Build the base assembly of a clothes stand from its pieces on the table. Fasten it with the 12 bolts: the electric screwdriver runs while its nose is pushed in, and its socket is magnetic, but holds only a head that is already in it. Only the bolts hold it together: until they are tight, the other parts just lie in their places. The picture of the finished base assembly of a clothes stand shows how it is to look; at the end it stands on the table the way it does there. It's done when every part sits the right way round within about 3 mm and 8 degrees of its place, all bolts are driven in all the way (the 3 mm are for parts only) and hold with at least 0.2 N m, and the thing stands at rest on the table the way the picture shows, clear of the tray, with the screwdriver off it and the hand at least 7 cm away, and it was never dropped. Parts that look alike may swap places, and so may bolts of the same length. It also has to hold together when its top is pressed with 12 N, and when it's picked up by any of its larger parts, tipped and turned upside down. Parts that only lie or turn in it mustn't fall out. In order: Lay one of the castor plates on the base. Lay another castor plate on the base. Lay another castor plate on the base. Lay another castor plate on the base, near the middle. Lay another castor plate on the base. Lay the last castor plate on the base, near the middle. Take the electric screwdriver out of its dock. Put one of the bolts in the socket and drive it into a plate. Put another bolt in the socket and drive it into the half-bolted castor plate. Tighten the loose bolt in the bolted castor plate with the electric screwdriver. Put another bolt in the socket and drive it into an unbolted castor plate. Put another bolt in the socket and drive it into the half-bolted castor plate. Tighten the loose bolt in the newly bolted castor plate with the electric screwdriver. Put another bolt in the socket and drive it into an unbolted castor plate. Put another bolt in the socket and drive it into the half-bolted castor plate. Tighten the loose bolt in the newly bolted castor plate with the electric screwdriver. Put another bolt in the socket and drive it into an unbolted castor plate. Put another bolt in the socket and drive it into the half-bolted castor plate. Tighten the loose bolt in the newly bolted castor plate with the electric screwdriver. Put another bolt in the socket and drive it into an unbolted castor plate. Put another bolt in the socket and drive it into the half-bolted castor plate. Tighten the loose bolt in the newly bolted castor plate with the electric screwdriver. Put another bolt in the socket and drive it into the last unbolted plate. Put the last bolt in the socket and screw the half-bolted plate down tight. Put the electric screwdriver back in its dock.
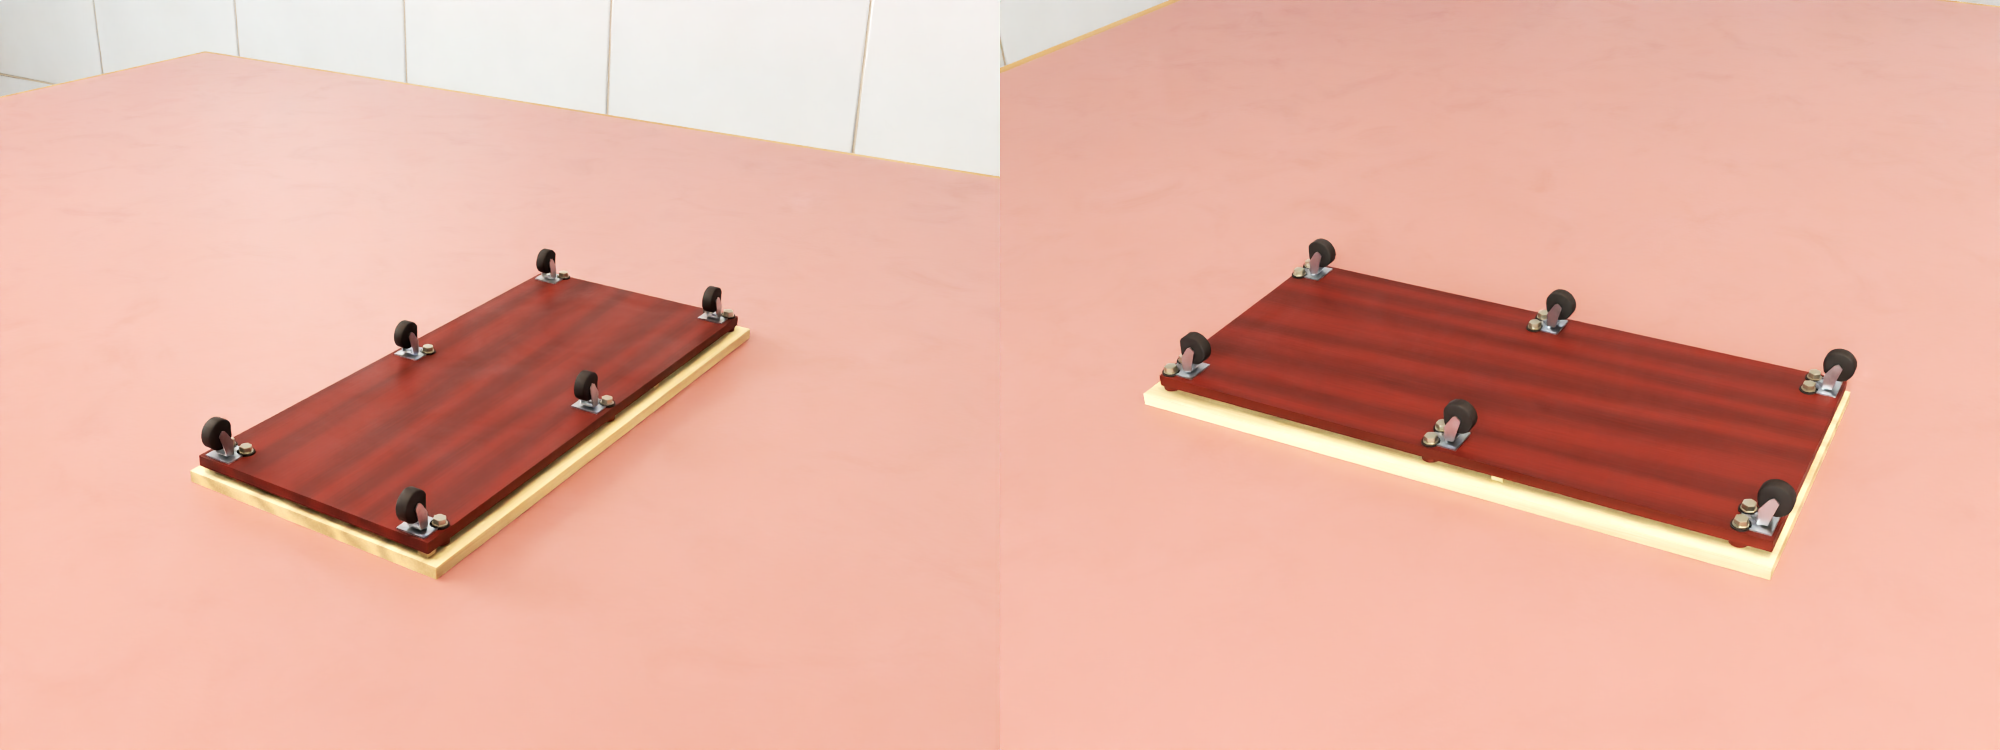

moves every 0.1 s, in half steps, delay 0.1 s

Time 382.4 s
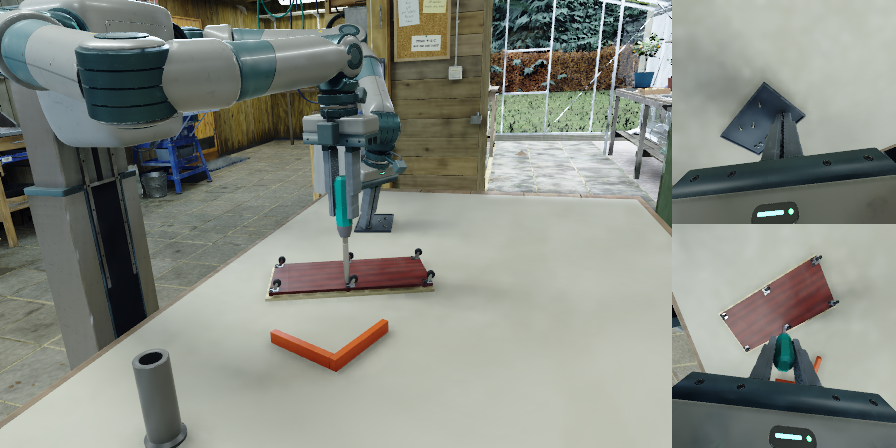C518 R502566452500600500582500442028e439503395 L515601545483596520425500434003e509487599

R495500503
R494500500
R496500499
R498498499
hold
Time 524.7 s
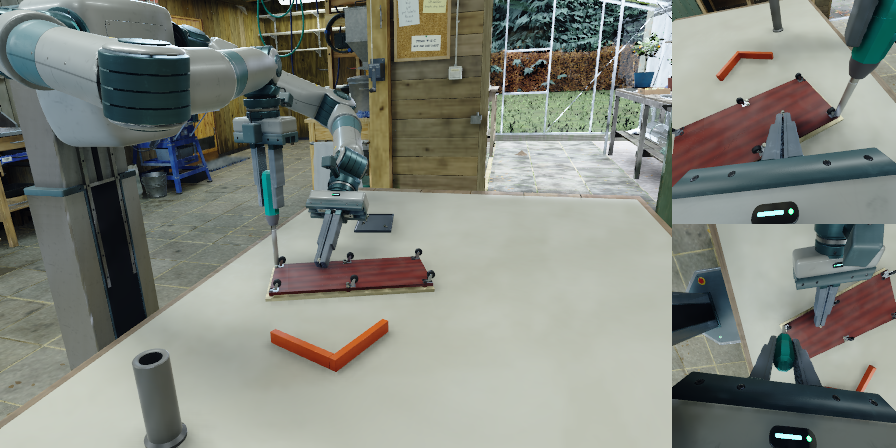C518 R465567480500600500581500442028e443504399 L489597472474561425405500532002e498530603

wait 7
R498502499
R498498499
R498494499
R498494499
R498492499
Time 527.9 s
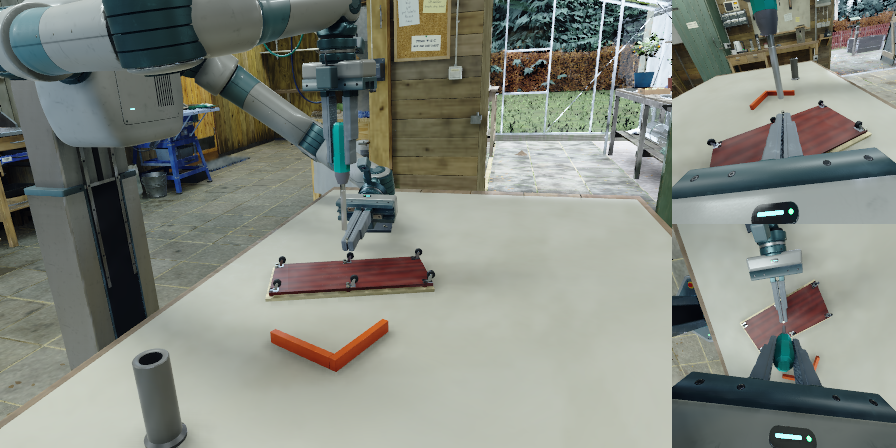C518 R502545465500600500581500442028e447489402 L503586467469524408405500532002e484552603

hold
hold
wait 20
R498498501
R499502502
R499506504
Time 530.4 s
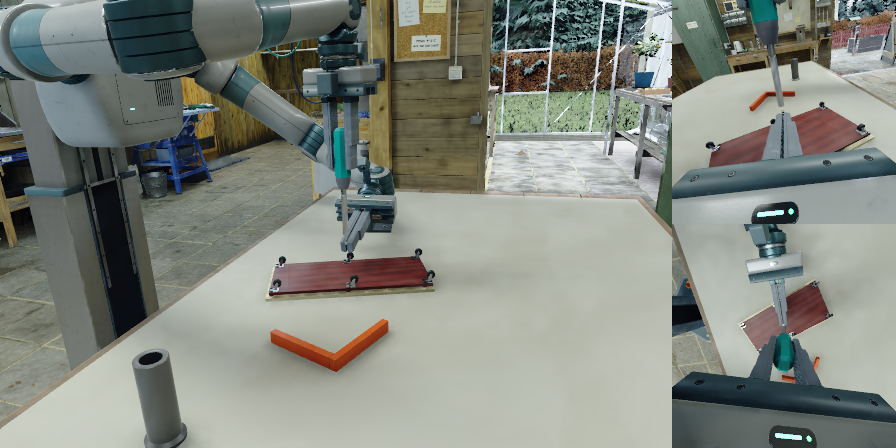C518 R502546465500600500581500442028e447489402 L502585466469524408405500532002e484552602

R499508504
R499508504
R498508501
R498506499
R498504499
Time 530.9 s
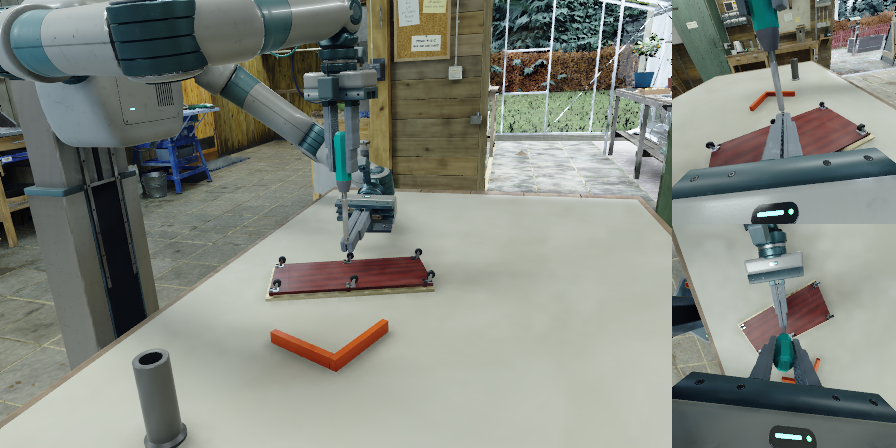C518 R503548466500600500581500442028e447491402 L502585466469524408405500532002e484552602

R498502499
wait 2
R498496501
L498496501
hold
L498498501
R498498499
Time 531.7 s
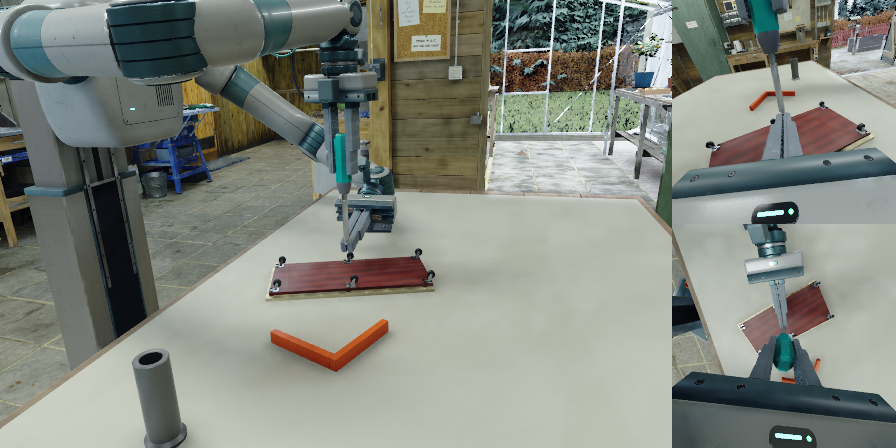C518 R503549466500600500581500442028e447491402 L502586466469524408405500532002e484552602

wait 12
R497498503
R494498505500492500500
R494500505500452500500
R495500503500408500500
R498498501500372500500
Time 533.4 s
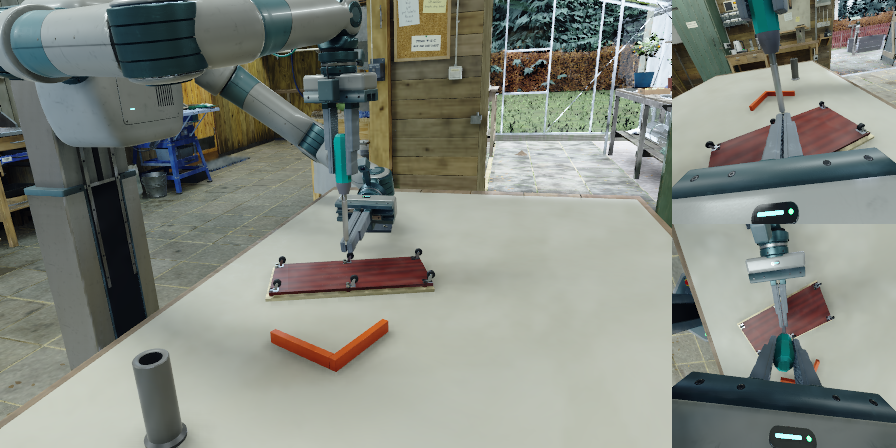C518 R502549466500600500585500447028e447491402 L502586466469524408405500532002e484552602

R498498501500356500500
R498496501500350500500
R496496501502362501500
R495496503502438501500
R494496500502528501500
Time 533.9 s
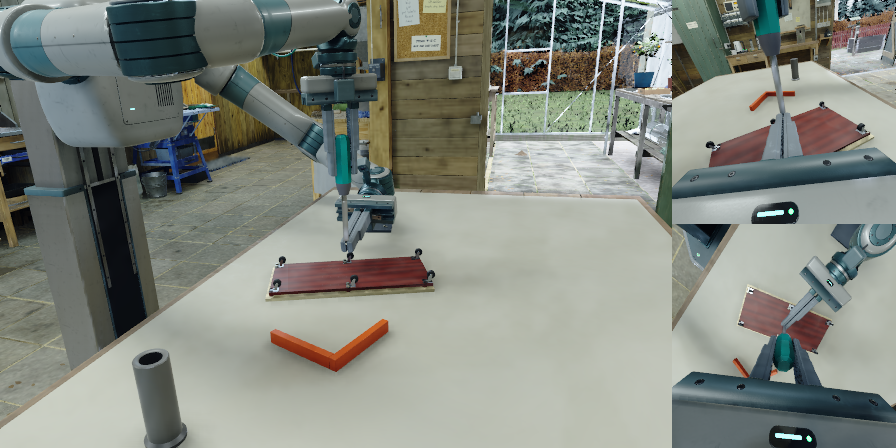C518 R502549466500600500591500542028e447490402 L502586466469524408405500532001e484552602

R496496501500602500500
R498496499500636500500
R500498500502648501500
R502498501502652501500
R499498502500654500500
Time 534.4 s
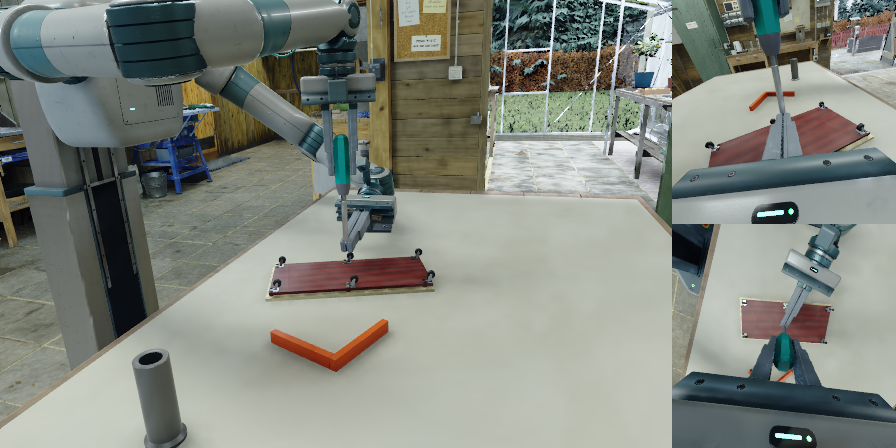C518 R502549466500600500597500476028e447492402 L502586466469524408405500532001e484552602

R495496503500654500500
R493496502500654500500
R492496500500640500500
R494498498502562501500
R498498499502472501500
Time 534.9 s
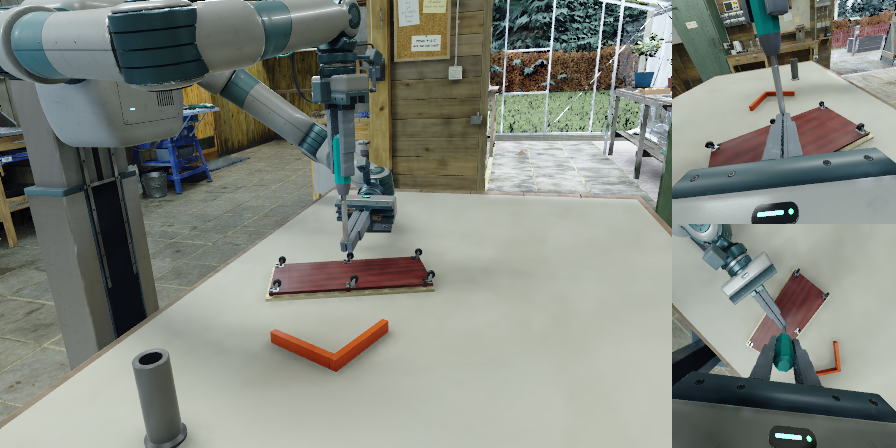C518 R502549466501600500532499405028e447493402 L502586466469524408405500532001e484552602

R498498501499398502500
R499496504499372502500
R497496503499398502500
hold
R498496501502474501500
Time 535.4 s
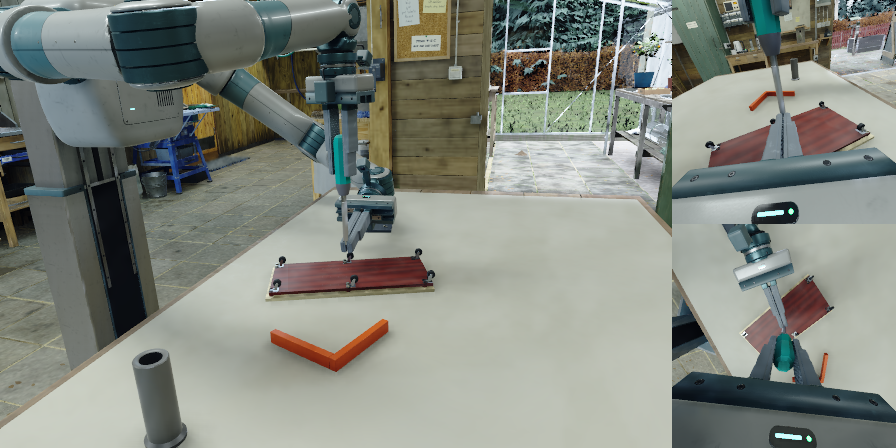C518 R502549466500600500577499437028e447492403 L502586466469524408405500532001e484552602

hold
hold
hold
hold
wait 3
L498498499500500500514
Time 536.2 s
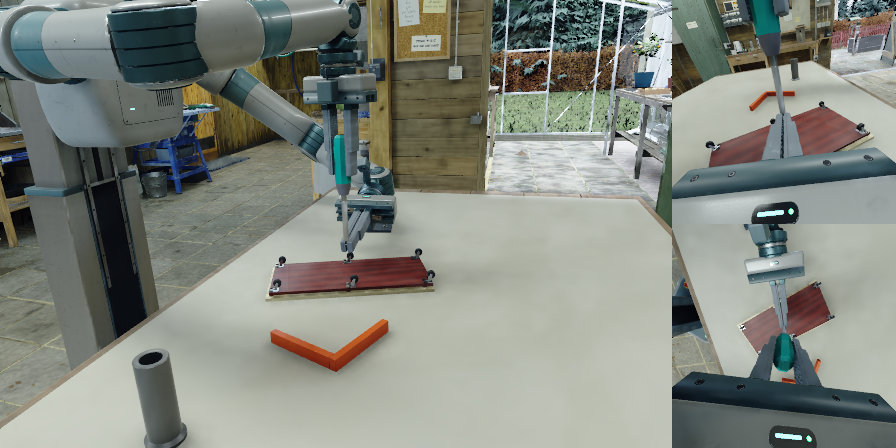C518 R502549466500600500582500442028e447492402 L502586466469524408405500532002e484552602

hold
R498496499500500500500
L500496508
R498494499 L505492520
R496492501 L507490531
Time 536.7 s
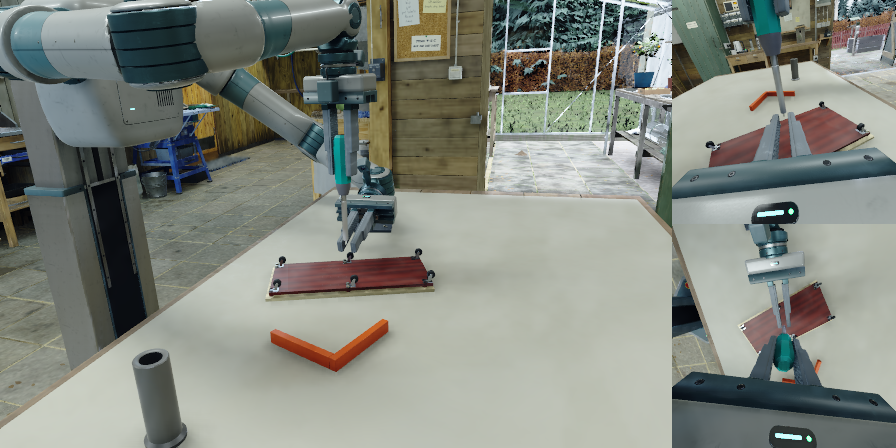C518 R502549466500600500582500442028e447492402 L503585467469524408405500532016e484552603

L510488536
L508490529
L505492520
hold
hold
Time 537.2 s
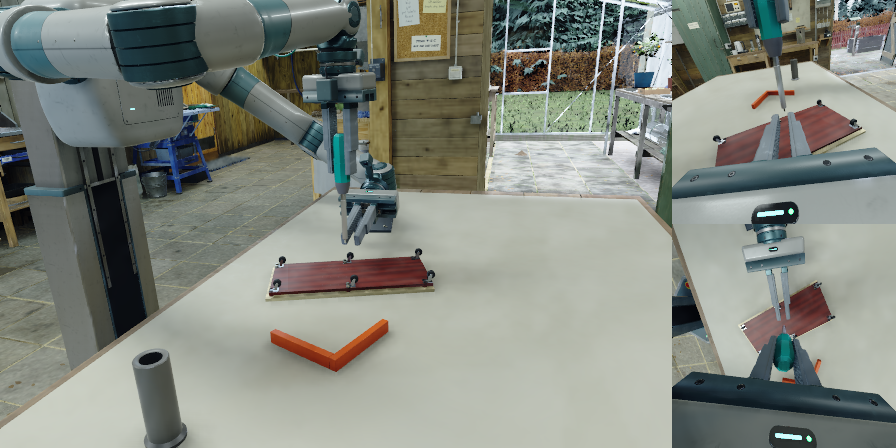C518 R502549466500600500582500442028e447492402 L504584472469524408405500532016e484551607

hold
hold
hold
hold
hold
hold
hold
L498498499
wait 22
L499498502
L504496516502500494500
L509494534503502488503
L514496560508510465500
R496496501 L513500583514518439506
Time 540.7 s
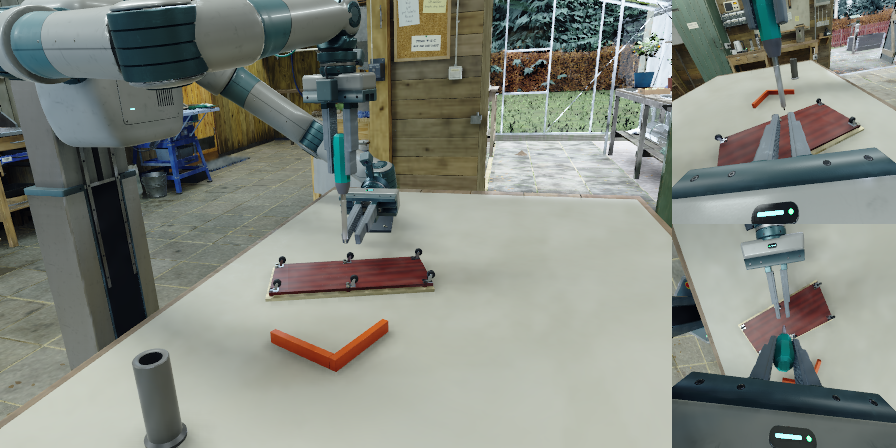C518 R502549466500600500582500442028e447492402 L505584474469525408405502532016e484550608

R479498494 L514504602518530416500
R456502485e479500473 L514508615522538402504
R423508471 L518510622526548397500e525406572
R395512461 L522510625528556398503
R375512451 L520508631531564403500
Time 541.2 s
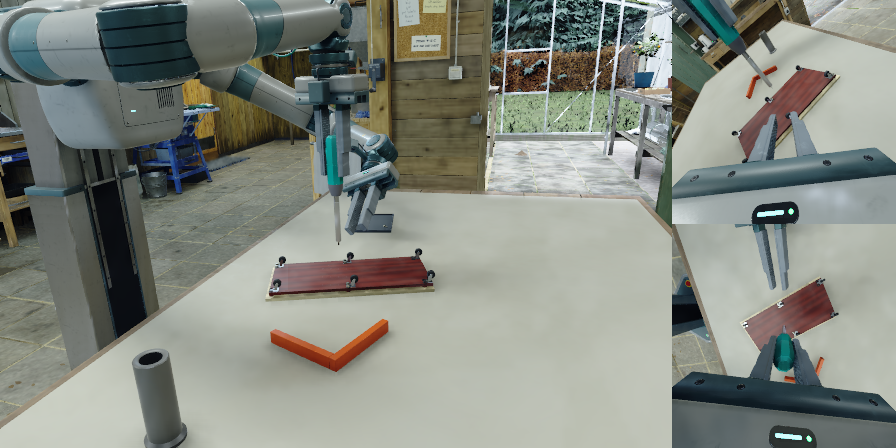C518 R495550464501600500582499442028e441492396 L508585496474555420431547555029e489533626

R363514448 L517512634533570408504
R363514448 L516512636536576413500
R372514452 L520508633537582417503
R402524463 L521508633541588424500
R438534476 L524506632543592431503e511436518
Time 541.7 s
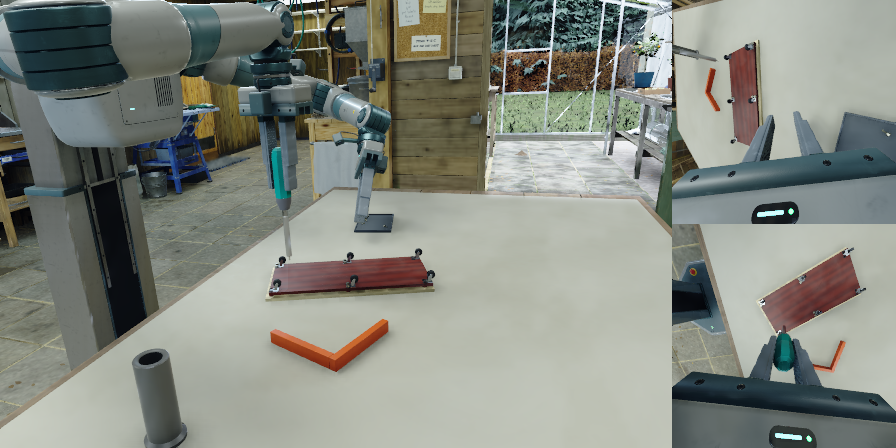C518 R470553454501600500582499442028e424494381 L512587521485583447501554584036e490519636

R470538487 L525504634547596441500
R489532495 L526504639549598448503
R497524497 L523502634550594456500
R499520498 L520502623548588464500
R498516499 L512514587538566476500
